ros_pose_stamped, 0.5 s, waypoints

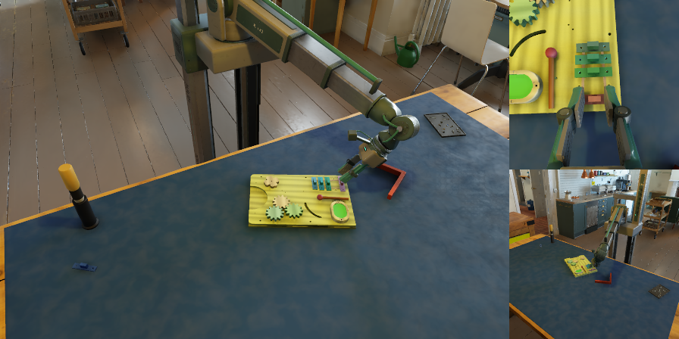R 669 89 61, -29 -53 -80, -88 47 1, 25. Base. Camera 1321 -543 872, -66 32 -67, 44 90 0
pose: {position: {x: 0.6686, y: 0.0891, z: 0.0605}, orientation: {x: 0.489, y: -0.812, z: 0.161, w: 0.274}}
gripper: {position: 0.0253}
base: {forward: 0.0000, left: 0.0000, turn_left: 0.000}

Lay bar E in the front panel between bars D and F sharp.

pose: {position: {x: 0.6668, y: 0.0900, z: 0.0865}, orientation: {x: 0.483, y: -0.815, z: 0.162, w: 0.275}}
base: {forward: 0.0000, left: 0.0007, turn_left: 0.000}
